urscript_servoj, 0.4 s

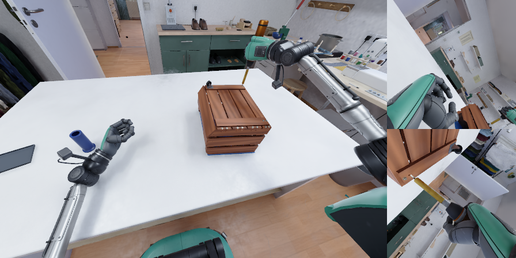R joints 56 61 -28 91 55 -31 -80, 714 -428 1070, 86 -50 -12, 48 87 -15, 0, tips 34 65 102, 20 39 66, 6 38 66, -10 34 62, -22 32 59. L joints 6 13 -4 101 112 -31 2, 548 103 880, 25 -95 20, -97 -26 0, 1, tips 17 -35 107, 18 -59 108, 7 -43 74, -10 -40 66, -21 -39 59. Torso joints 198. Base. Head -14 37. Camera 163 -21 1243, 65 -19 -74, -23 -97 4
servoj([0.9730, 1.0732, -0.4893, 1.5813, 0.9681, -0.5420, -1.3898]) # right
rq_move(255) # right
set_thumb([0.034, 0.065, 0.102]) # right
set_index([0.020, 0.039, 0.066]) # right
set_middle([0.006, 0.038, 0.066]) # right
set_ring([-0.010, 0.034, 0.062]) # right
set_little([-0.022, 0.032, 0.059]) # right
servoj([0.1061, 0.2341, -0.0678, 1.7610, 1.9519, -0.5442, 0.0334]) # left
rq_move(253) # left
set_thumb([0.017, -0.035, 0.107]) # left
set_index([0.018, -0.059, 0.108]) # left
set_middle([0.007, -0.043, 0.074]) # left
set_ring([-0.010, -0.040, 0.066]) # left
set_little([-0.021, -0.039, 0.059]) # left
set_torso([0.198])
set_base([0.000, 0.000, 0.0000])
set_head([-0.2395, 0.6519])

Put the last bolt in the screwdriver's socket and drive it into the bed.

servoj([0.9842, 1.0595, -0.4990, 1.5562, 0.9809, -0.5384, -1.4111]) # right
set_index([0.021, 0.047, 0.057]) # right
set_middle([0.005, 0.048, 0.059]) # right
set_ring([-0.011, 0.044, 0.054]) # right
set_little([-0.022, 0.039, 0.048]) # right
servoj([0.1050, 0.2339, -0.0669, 1.7619, 1.9527, -0.5450, 0.0326]) # left
rq_move(252) # left
set_base([0.000, 0.000, -0.0001])
